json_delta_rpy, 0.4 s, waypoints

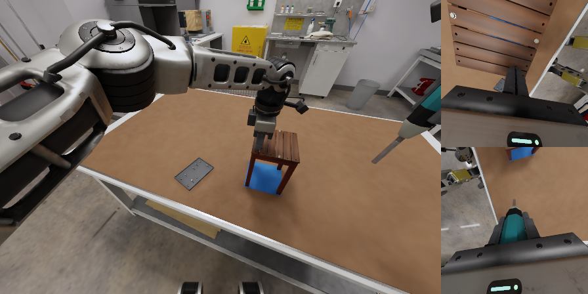R 352 -374 396, 0 0 -100, 96 -28 0, 34. L 460 -121 212, 0 0 -100, -97 26 0, 2. Base. Head 0 44. Camera 122 0 530, 72 0 -70, 0 -100 0

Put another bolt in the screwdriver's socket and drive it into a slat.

{"right": {"position": {"x": 0.0, "y": 0.1, "z": 1.3}, "rotation": {"roll": 0.1, "pitch": 0.1, "yaw": -0.1}, "grip": 0.01}, "left": {"position": {"x": 0.1, "y": 0.9, "z": 15.3}, "rotation": {"roll": 0.1, "pitch": 0.0, "yaw": 0.2}, "grip": 0.00}, "base": {"forward": -0.1, "left": -0.1, "turn_left": 0.0}, "head": {"pan": -0.2, "tilt": -0.6}}
